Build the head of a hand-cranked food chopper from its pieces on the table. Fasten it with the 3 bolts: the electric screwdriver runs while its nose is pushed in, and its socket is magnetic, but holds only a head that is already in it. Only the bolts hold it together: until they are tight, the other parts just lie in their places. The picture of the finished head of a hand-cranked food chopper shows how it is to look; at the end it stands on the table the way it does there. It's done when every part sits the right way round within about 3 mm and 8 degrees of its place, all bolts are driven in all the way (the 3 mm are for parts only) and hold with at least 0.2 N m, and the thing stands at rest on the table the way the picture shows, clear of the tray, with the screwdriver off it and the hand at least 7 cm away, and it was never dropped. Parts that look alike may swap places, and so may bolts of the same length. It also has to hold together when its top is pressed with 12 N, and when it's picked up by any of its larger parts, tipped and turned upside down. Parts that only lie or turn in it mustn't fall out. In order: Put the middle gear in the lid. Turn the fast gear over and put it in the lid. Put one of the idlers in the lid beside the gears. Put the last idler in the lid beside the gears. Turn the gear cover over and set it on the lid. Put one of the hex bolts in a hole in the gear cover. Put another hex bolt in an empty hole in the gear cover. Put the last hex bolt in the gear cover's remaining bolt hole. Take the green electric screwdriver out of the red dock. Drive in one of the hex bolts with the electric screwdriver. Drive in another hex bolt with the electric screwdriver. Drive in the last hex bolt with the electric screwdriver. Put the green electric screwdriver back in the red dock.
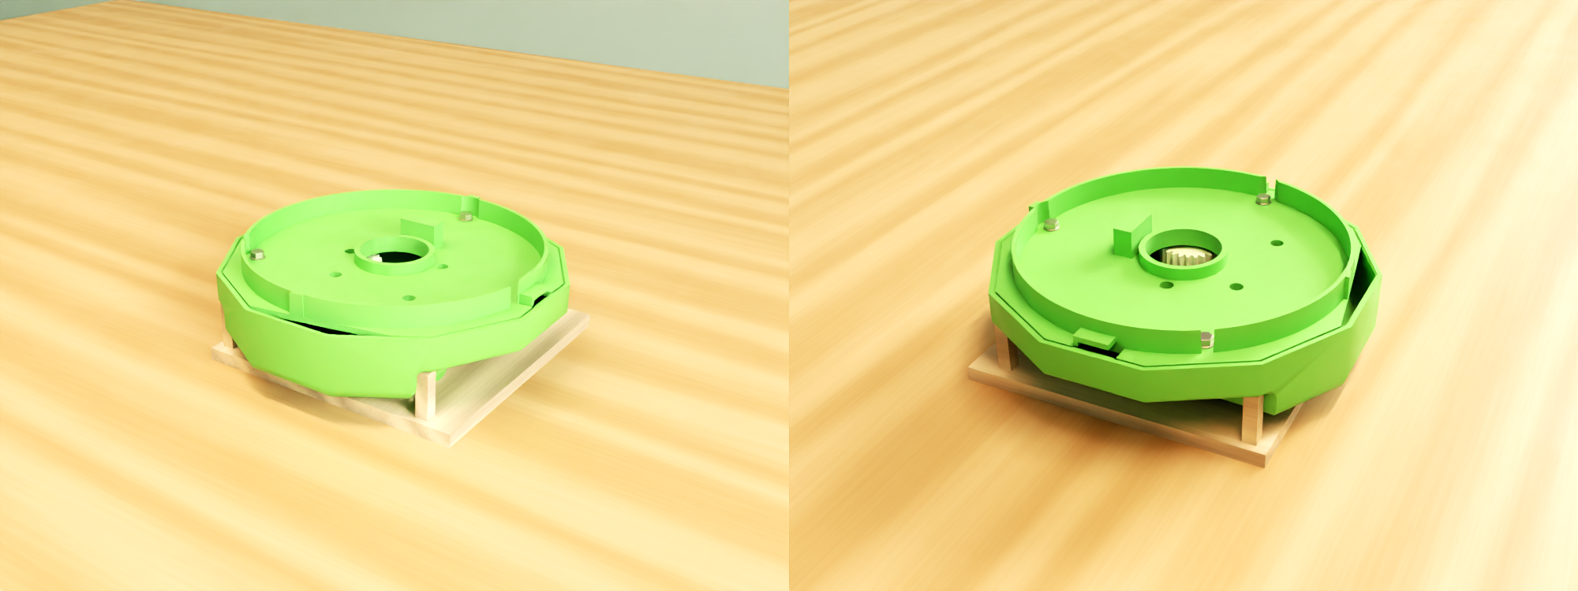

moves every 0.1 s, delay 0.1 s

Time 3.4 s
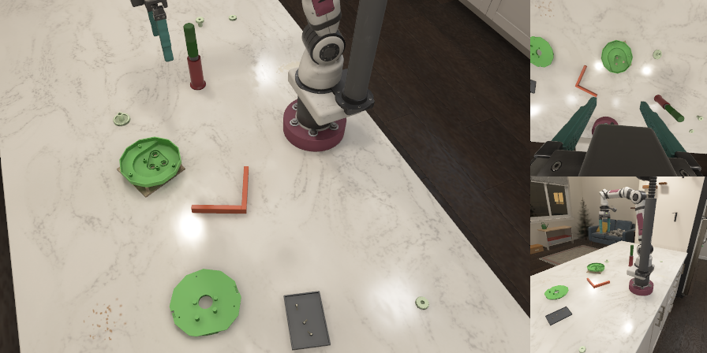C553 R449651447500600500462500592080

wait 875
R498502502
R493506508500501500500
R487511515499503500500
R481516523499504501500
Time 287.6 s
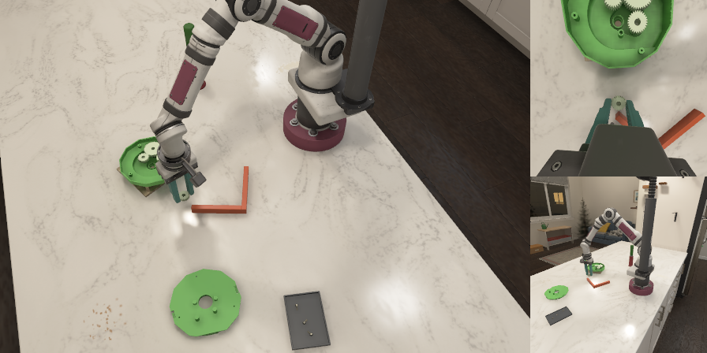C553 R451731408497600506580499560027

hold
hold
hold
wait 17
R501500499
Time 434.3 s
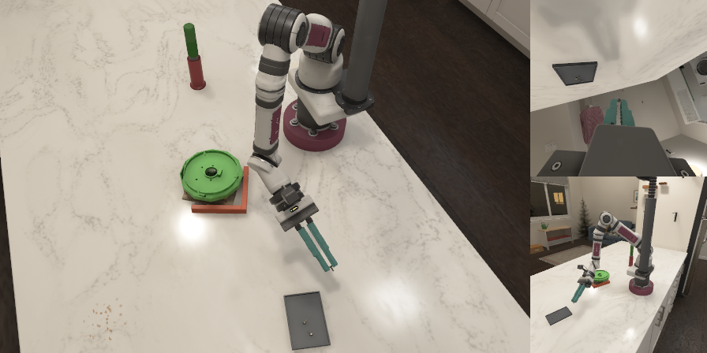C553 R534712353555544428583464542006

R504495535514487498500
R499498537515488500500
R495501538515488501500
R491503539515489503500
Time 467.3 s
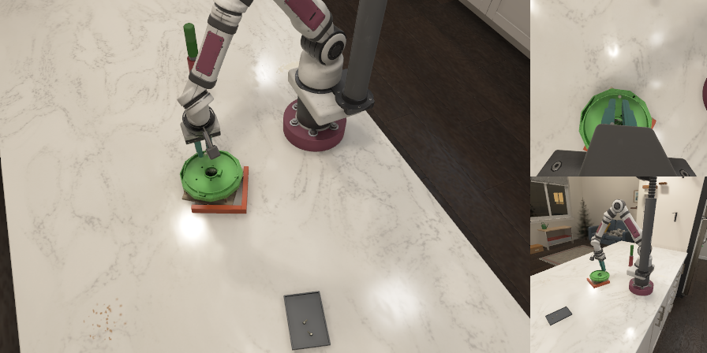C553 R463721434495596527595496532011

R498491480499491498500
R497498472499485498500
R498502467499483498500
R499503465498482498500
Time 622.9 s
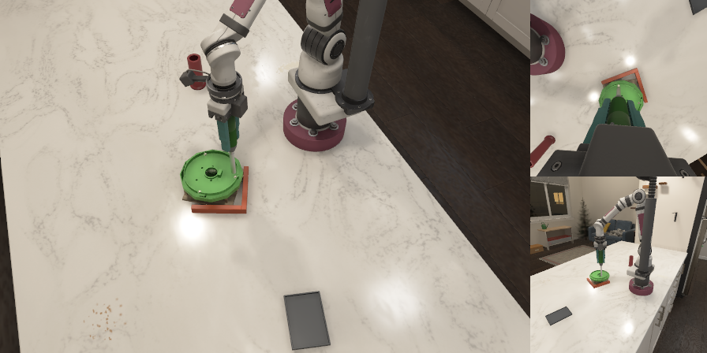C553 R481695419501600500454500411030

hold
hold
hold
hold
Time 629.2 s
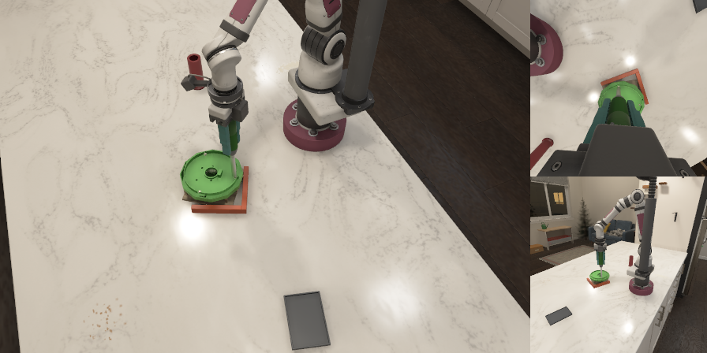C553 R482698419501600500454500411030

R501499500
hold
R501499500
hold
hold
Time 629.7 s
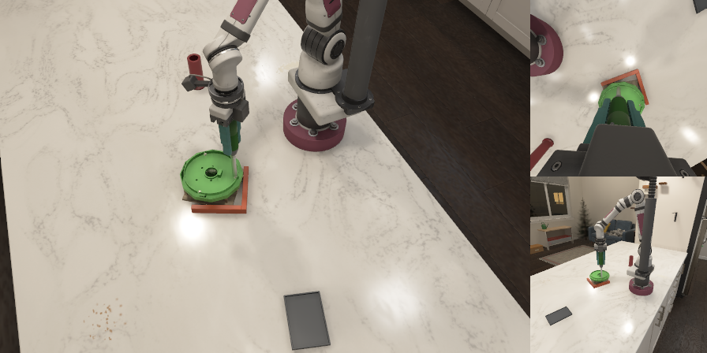C553 R482698419501600500454500411030

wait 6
R500500500
R501502500
R501503499
R500504499
R500504500
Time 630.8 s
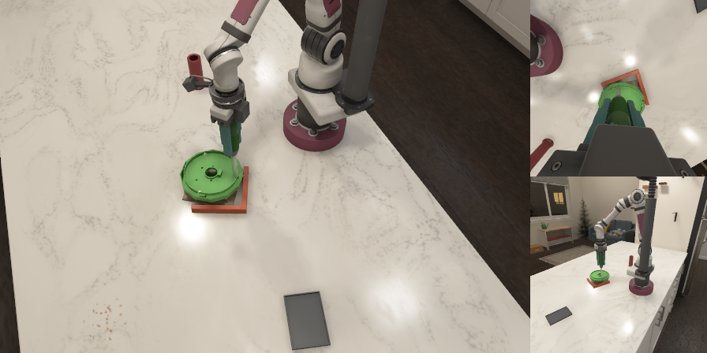C553 R482698419501600500454500411030

hold
hold
R500503500
hold
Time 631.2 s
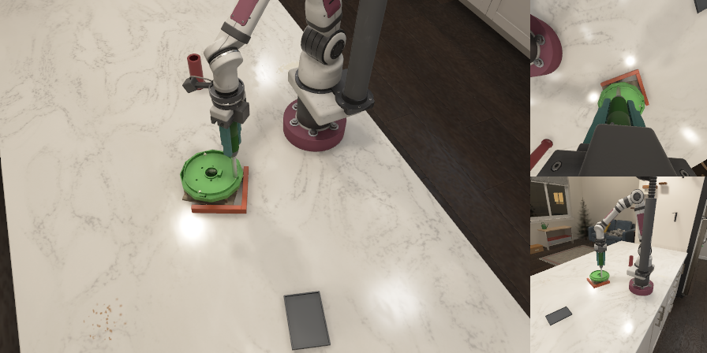C553 R482699419501600500454500411030

hold
R501503500
hold
R500503500
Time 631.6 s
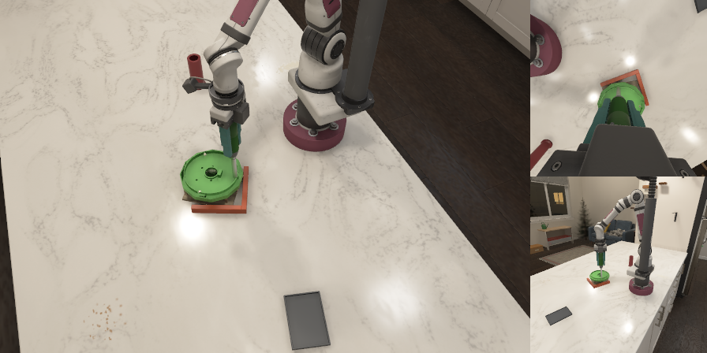C553 R482699419501600500454500411030

hold
R500503500
R501504500
hold
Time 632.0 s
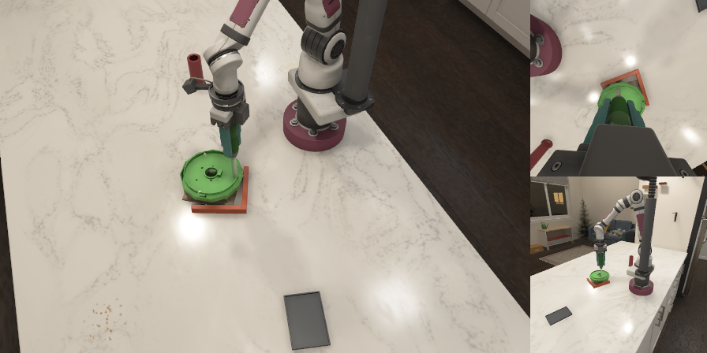C553 R482700419501600500454500411030

hold
hold
R500503500
R500504500
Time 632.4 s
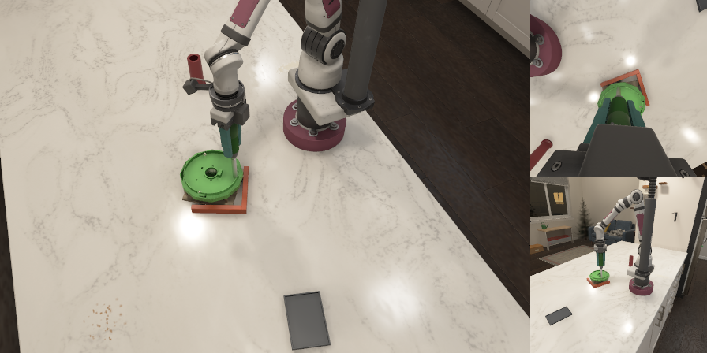C553 R482700419501600500454500411030

hold
hold
hold
hold
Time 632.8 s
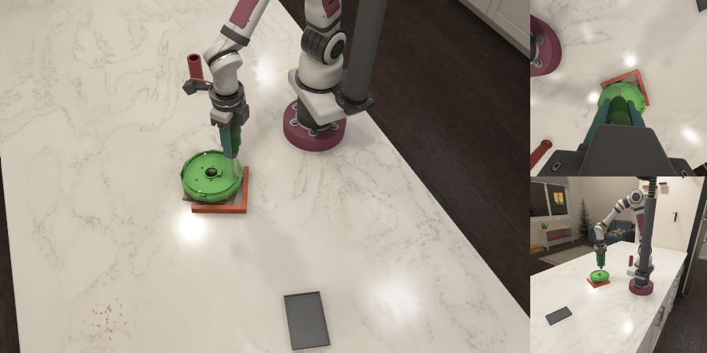C553 R482700419501600500454500411030

R501504500
hold
hold
hold
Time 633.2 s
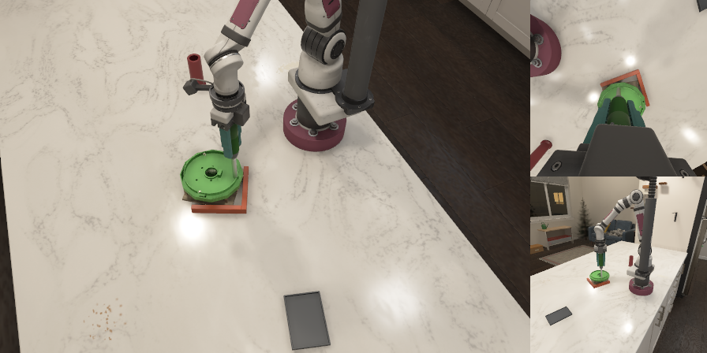C553 R482700419501600500454500411030

hold
hold
R500504500
hold
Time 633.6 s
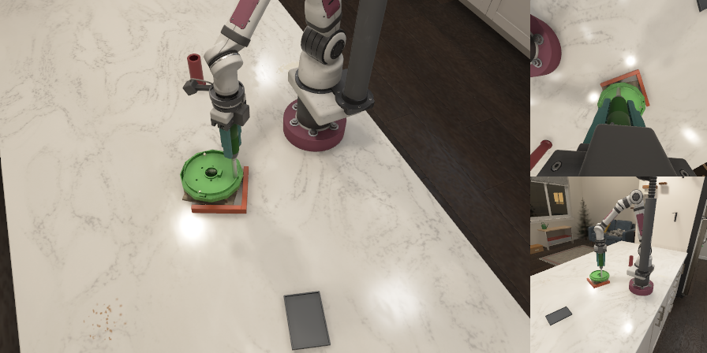C553 R482700419501600500454500411030

hold
hold
hold
hold
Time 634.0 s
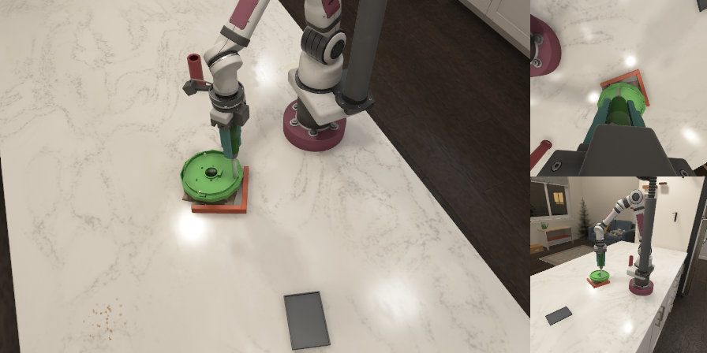C553 R482700419501600500454500411030

hold
hold
hold
hold
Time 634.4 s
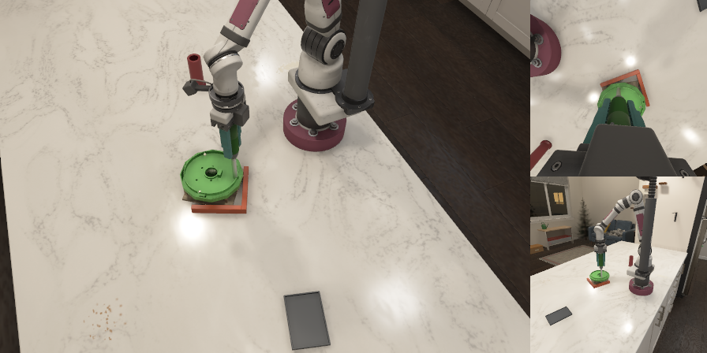C553 R482701419501600500454500411030

hold
hold
hold
hold
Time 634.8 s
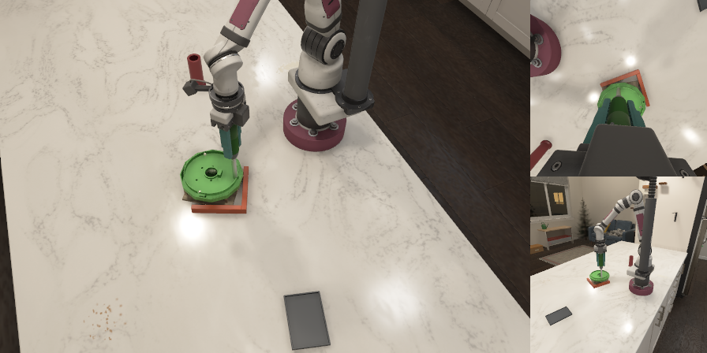C553 R482701419501600500454500411030

hold
hold
hold
R500504500
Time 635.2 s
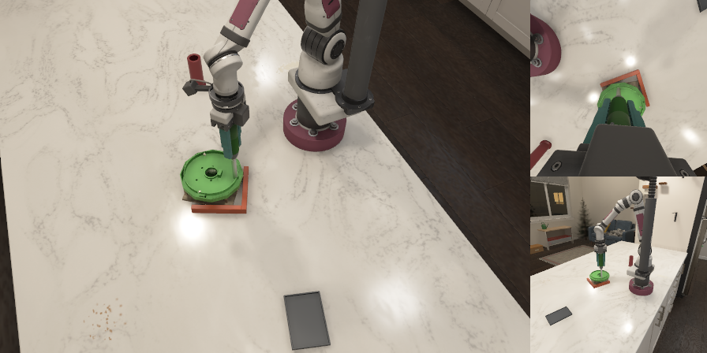C553 R482701419501600500454500411030

hold
hold
R501502500
hold
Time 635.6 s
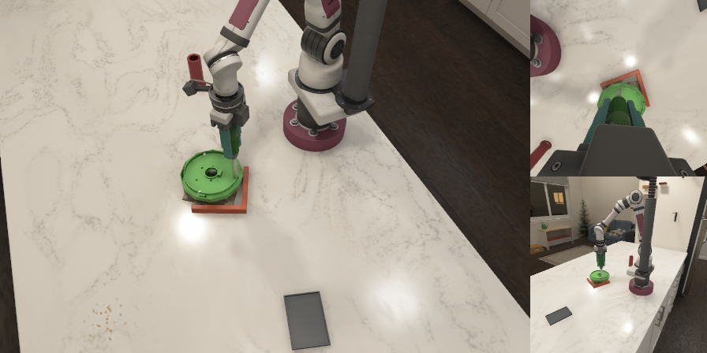C553 R482701419501600500454500411030

R500504500
R500504500
hold
hold
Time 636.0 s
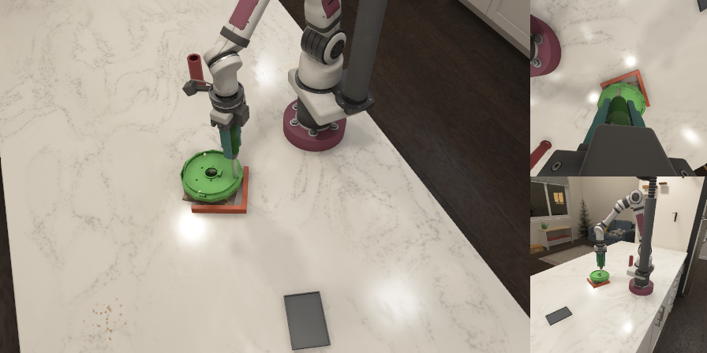C553 R482701419501600500454500411030

hold
hold
hold
hold
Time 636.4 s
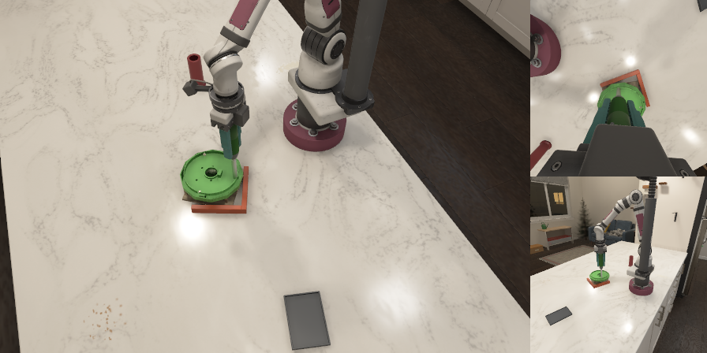C553 R482701419501600500454500411030

hold
hold
hold
hold
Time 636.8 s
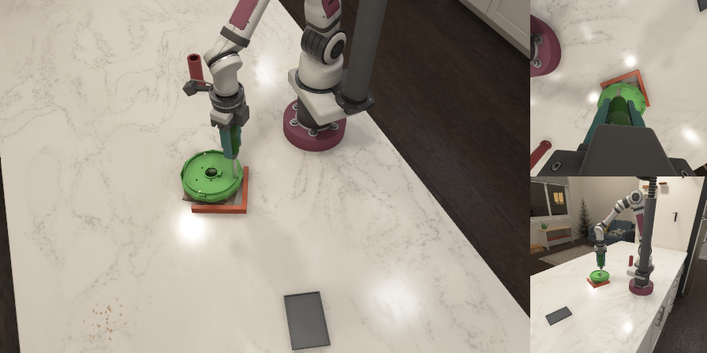C553 R482701419501600500454500411030

hold
hold
hold
hold
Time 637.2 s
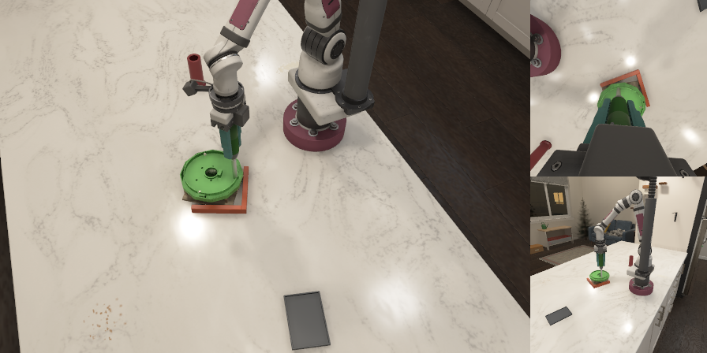C553 R482701419501600500454500411030

hold
hold
hold
hold
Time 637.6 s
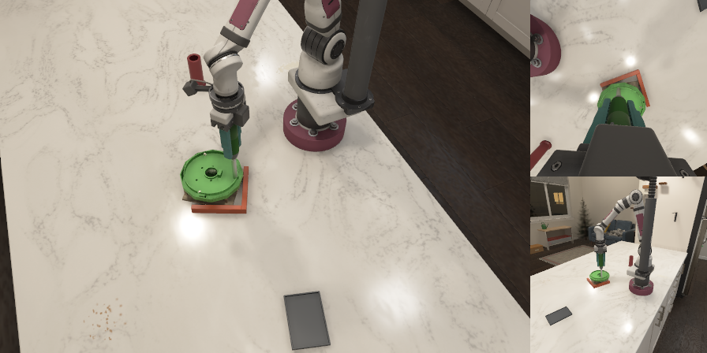C553 R482701419501600500454500411030

hold
hold
hold
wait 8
R500500500
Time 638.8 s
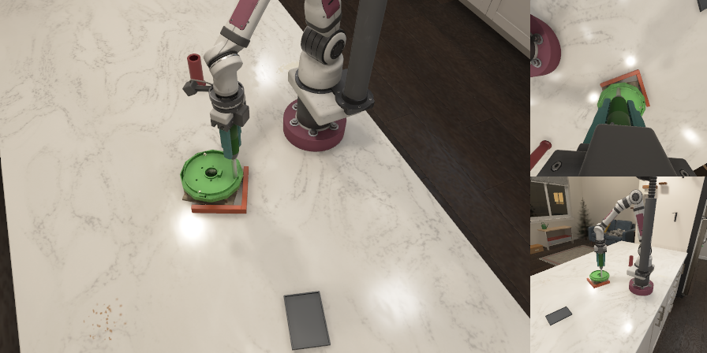C553 R482701419501600500454500411030

R500496500
R497496501499500497500
R490498502498501492500
R487499502498501490500
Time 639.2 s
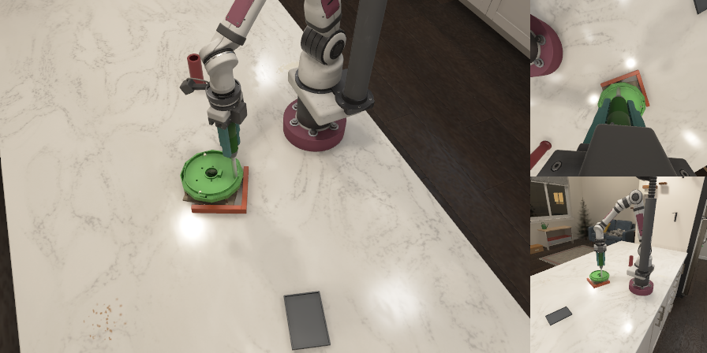C553 R481700420505600499454501411030

R488500502498501490500
R488501502497500491500
R489502503497500491500
R489503502497500491500
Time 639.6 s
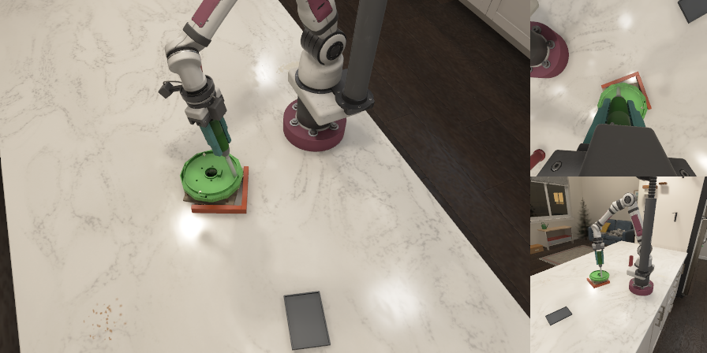C553 R476700421524597495455507411030

R491503502497500491500
R494502501498500494500
R498500500499500498500
R500499500
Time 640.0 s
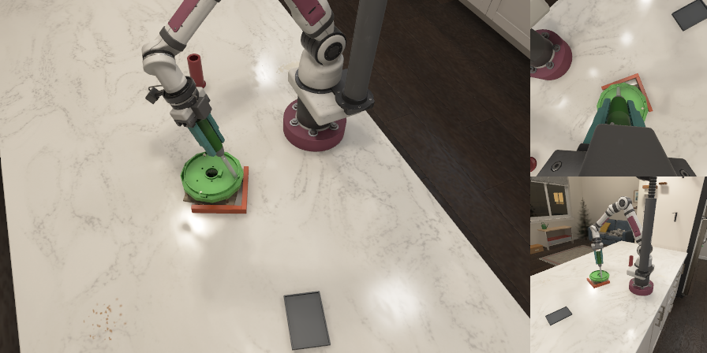C553 R473701421536593492456509411030

R500498500
R500497500
R499497501
R499496501
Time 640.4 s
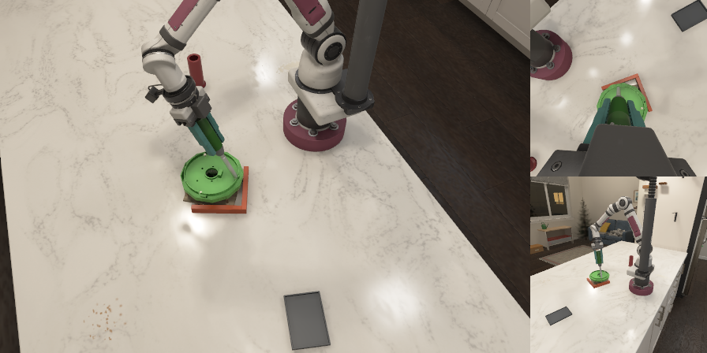C553 R473700421536593491456509411030

R498495500
R496492502501500501500
R493489506501500503500
R490489513502500508500
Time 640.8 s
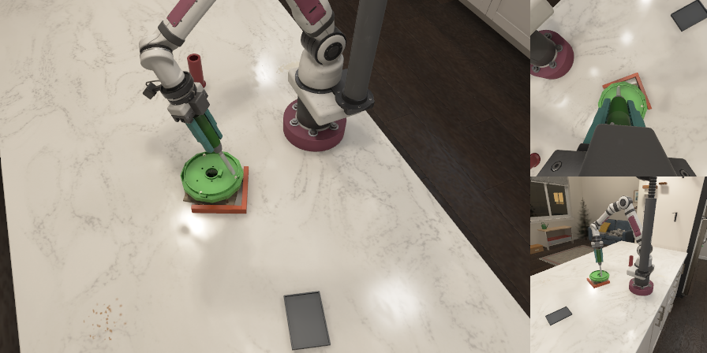C553 R472697422535593492456509411030

R487493520503500513500
R486496524504500516500
R485496525505500517500
R487497521504500515500
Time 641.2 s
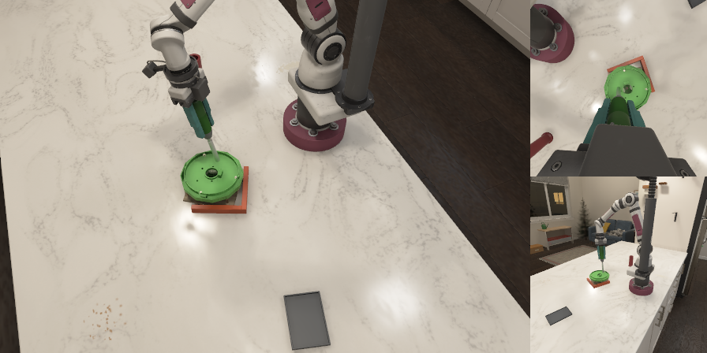C553 R466695431515599496454504411030

R491499515503500511500
R495501509502500507500
R498500503
hold
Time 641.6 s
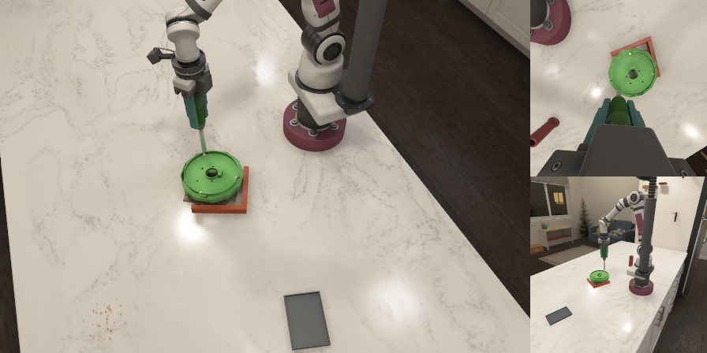C553 R463695437501600500454500411030

hold
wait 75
R500500500
R500502499
R501504498
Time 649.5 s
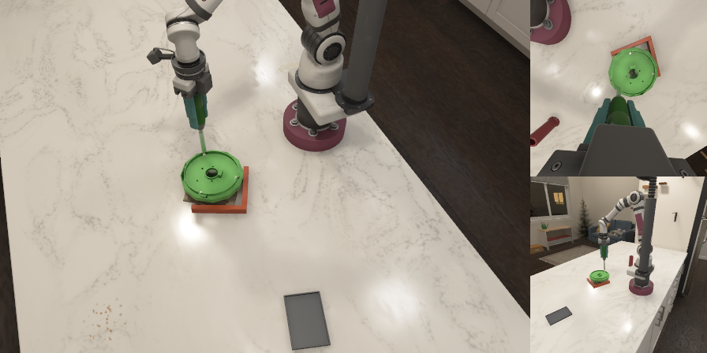C553 R463695437501600500454500411030

R501504499
R500504500
R500503500
R500502500
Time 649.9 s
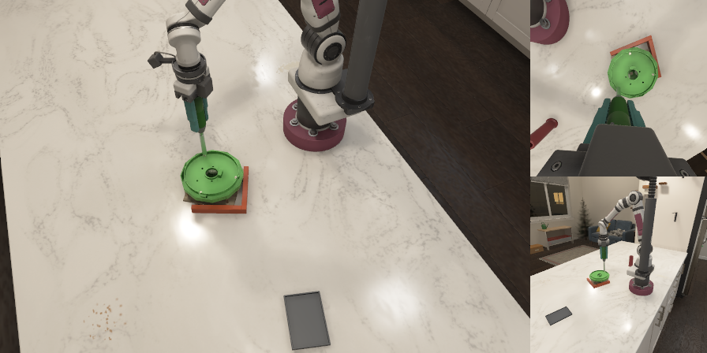C553 R463697436501600500454500411030

R500502500
hold
R500500501
hold
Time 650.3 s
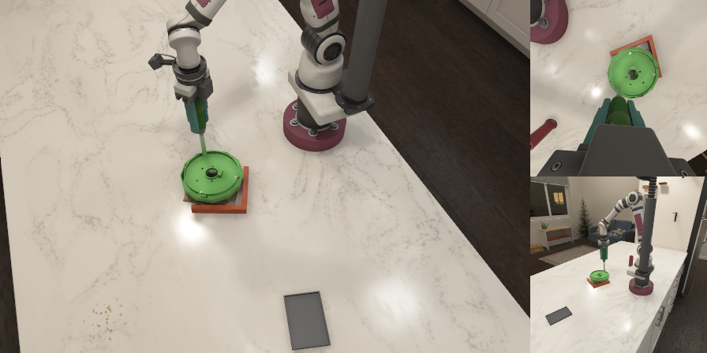C553 R463698436501600500454500411030

R500499501
hold
hold
R499499500
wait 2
